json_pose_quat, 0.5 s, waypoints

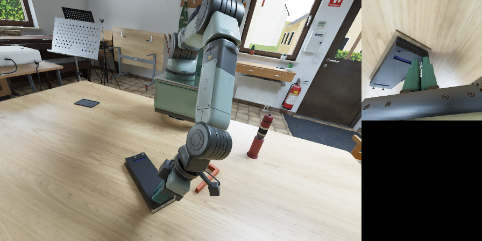R 534 136 54, 10 -41 -90, 97 25 0, 8. Camera 804 250 458, -84 -25 -49, -35 93 12
{"arm": {"position": [0.534, 0.136, 0.054], "rotation": [0.172, 0.598, 0.771, -0.136], "gripper": 0.008}}

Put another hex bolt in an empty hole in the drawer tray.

{"arm": {"position": [0.534, 0.136, 0.048], "gripper": 0.000}}
